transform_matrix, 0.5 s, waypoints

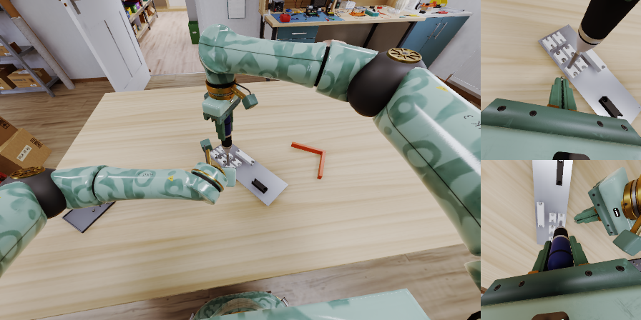R 563 -11 181, 0 0 -100, -83 55 0, 33. L 509 16 57, 66 -12 -74, -18 -98 0, 2. Base. Camera 179 -9 520, 62 -8 -78, -12 -99 0
right matrix: -0.552 -0.834 0.005 0.563 -0.834 0.552 0.002 -0.011 -0.004 -0.003 -1.000 0.181; gripper: 0.033
left matrix: 0.731 -0.181 0.658 0.509 -0.135 -0.983 -0.120 0.016 0.669 -0.001 -0.744 0.057; gripper: 0.002
base: 0.000 0.000 0.000

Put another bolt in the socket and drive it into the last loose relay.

right matrix: -0.552 -0.834 0.011 0.563 -0.834 0.552 -0.006 -0.012 -0.001 -0.013 -1.000 0.182; gripper: 0.023
left matrix: 0.689 -0.231 0.688 0.522 -0.163 -0.973 -0.163 -0.049 0.707 0.001 -0.707 0.043; gripper: 0.000
